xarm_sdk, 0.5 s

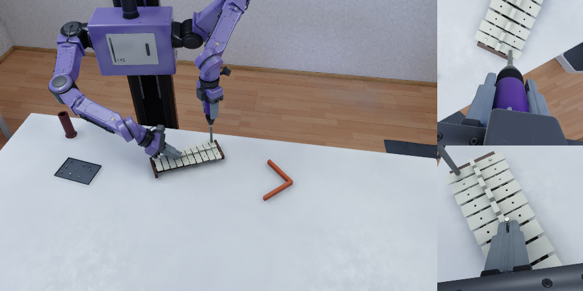R 549 191 48, 0 75 -66, 100 0 0, 2. L 469 321 190, 2 0 -100, -82 -58 -1, 37. Base. Camera 1466 341 1040, -70 1 -72, 2 100 -1
right.set_servo_cartesian([549.2, 191.0, 48.2, 179.6, -48.5, 90.3])
right.set_gripper_position(15)
left.set_servo_cartesian([468.6, 321.4, 189.9, -179.3, -0.6, -54.9])
left.set_gripper_position(335)
base.move(0.0, 0.0, 0.0)

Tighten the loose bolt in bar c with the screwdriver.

right.set_servo_cartesian([549.8, 190.8, 44.1, 180.0, -47.9, 90.0])
right.set_gripper_position(0)
left.set_servo_cartesian([471.1, 321.9, 188.7, -179.9, -0.6, -54.8])
left.set_gripper_position(245)
